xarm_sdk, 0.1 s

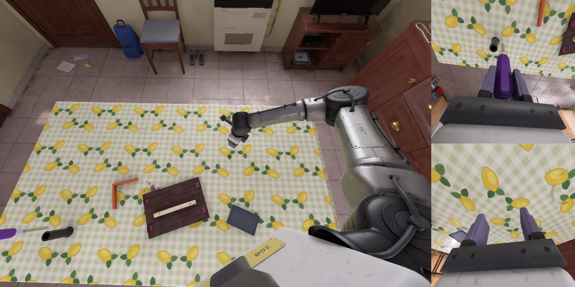R 422 -260 159, 0 0 -100, 43 -90 0, 60. L 458 630 348, 2 -1 -100, -52 -85 0, 29. Base. Camera 209 -27 878, 32 -17 -93, -48 -88 0
right.set_servo_cartesian([421.7, -259.7, 159.2, 179.9, 0.0, 25.3])
right.set_gripper_position(545)
left.set_servo_cartesian([458.5, 630.2, 348.4, 179.8, -1.2, -31.3])
left.set_gripper_position(259)
base.move(0.0, 0.0, 0.0)

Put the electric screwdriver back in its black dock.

right.set_servo_cartesian([422.0, -259.6, 159.3, 179.9, 0.2, 25.3])
left.set_servo_cartesian([446.3, 666.4, 348.4, 179.8, -1.0, -31.2])
left.set_gripper_position(0)
